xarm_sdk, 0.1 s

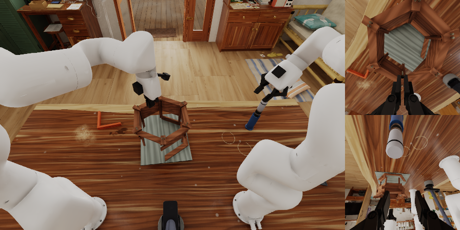R 451 -427 292, -18 54 -82, -96 -26 3, 50. L 419 73 292, 0 0 -100, -75 -66 0, 5. Camera -83 -3 804, 64 -2 -77, -4 -100 0
right.set_servo_cartesian([450.9, -426.7, 292.4, 177.6, 34.8, -76.3])
right.set_gripper_position(480)
left.set_servo_cartesian([418.9, 72.8, 292.4, 179.8, -0.1, -48.8])
left.set_gripper_position(47)

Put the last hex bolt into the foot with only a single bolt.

right.set_servo_cartesian([467.8, -471.0, 277.9, 178.8, 26.2, -78.4])
left.set_servo_cartesian([447.3, 120.5, 278.6, 180.2, 0.2, -46.5])
left.set_gripper_position(1)
